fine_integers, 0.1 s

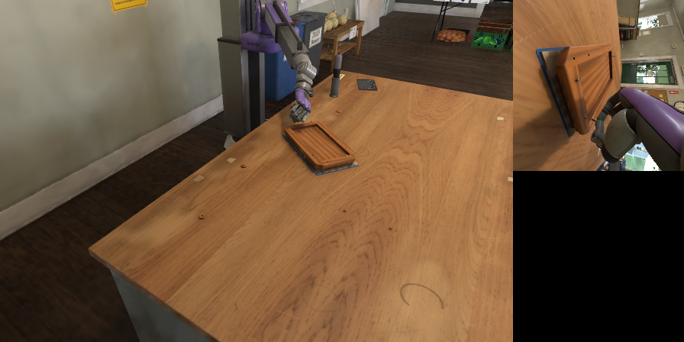R 606 -711 61, -35 -60 -72, 87 -50 -1, 0, tips 18 43 102, 20 54 103, 7 32 70, -8 29 64, -17 31 57. Base. Camera 1205 -1810 698, -47 67 -58, 82 57 -2
60595,-71064,6067,22607,13138,-9179,0,1764,4345,10246,1951,5411,10285,691,3244,7002,-808,2857,6369,-1704,3074,5672,0,0,0

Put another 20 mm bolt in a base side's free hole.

60521,-71112,5804,22579,13143,-9104,0,1856,4785,9967,2056,5051,10112,686,3245,6992,-783,2890,6347,-1648,3072,5705,2,-2,-1
